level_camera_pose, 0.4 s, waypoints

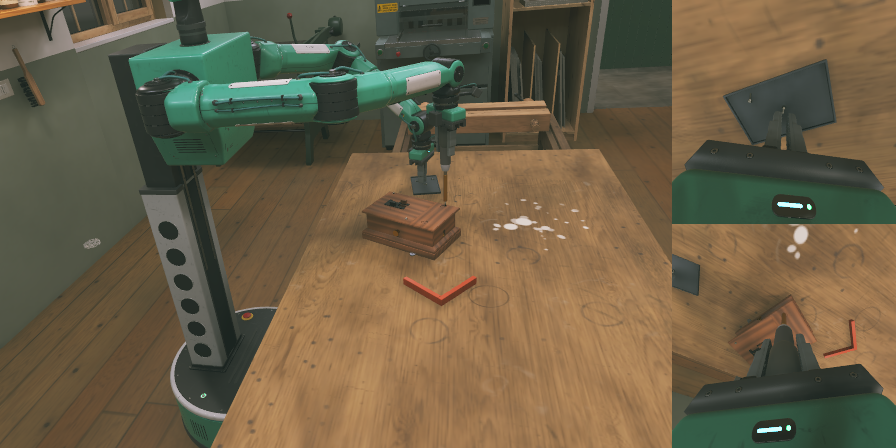R 251 527 1344, 0 100 0, 47 0 -88, 35. L 236 774 1706, 0 100 0, -54 0 -84, 8. Base. Camera 801, -5 48 88, 100 10 0
R563632586500600500547500412035 L559693676500600500446500416008 B500500500

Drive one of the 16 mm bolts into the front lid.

R563633586500600500547500412025 L559693676500600500446500416009
